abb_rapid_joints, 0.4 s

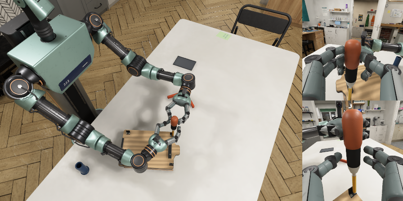R joints 40 -4 52 87 -77 2, 664 27 217, 19 98 0, 98 -19 0, 44, tips 0 -31 145, 12 30 147, -12 30 146. L joints 43 4 56 92 -83 10, 666 43 266, 16 -99 0, -99 -16 2, 26, tips 0 21 144, 12 -22 146, -12 -22 146. Torso joints 671. Base. Camera 831 -374 1088, -32 46 -83, 86 51 -5
T_ROB_R: MoveAbsJ [40.3,-3.7,52.0,86.9,-76.6,2.1], vmax, fine, tool0;
T_ROB_R: g_MoveTo 43.7;
T_ROB_R: Set_thumb [0.0,-30.7,145.4];
T_ROB_R: Set_index [11.5,30.2,147.1];
T_ROB_R: Set_middle [-11.5,30.0,146.4];
T_ROB_L: MoveAbsJ [42.9,4.0,56.5,92.0,-83.3,10.2], vmax, fine, tool0;
T_ROB_L: g_MoveTo 26.4;
T_ROB_L: Set_thumb [0.0,21.5,144.0];
T_ROB_L: Set_index [11.5,-21.9,146.0];
T_ROB_L: Set_middle [-11.5,-22.2,146.0];
Set_torso [671.2];
Set_base [0.0,0.0,0.0];

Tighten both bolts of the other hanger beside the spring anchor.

T_ROB_R: g_MoveTo 43.8;
T_ROB_R: Set_thumb [0.0,-30.3,144.9];
T_ROB_R: Set_index [11.5,30.6,147.2];
T_ROB_R: Set_middle [-11.5,29.3,146.6];
T_ROB_L: MoveAbsJ [42.8,3.9,56.6,92.1,-83.3,10.3], vmax, fine, tool0;
T_ROB_L: g_MoveTo 11.6;
T_ROB_L: Set_thumb [0.0,-8.6,129.0];
T_ROB_L: Set_index [11.5,3.0,135.1];
T_ROB_L: Set_middle [-11.5,1.9,136.8];
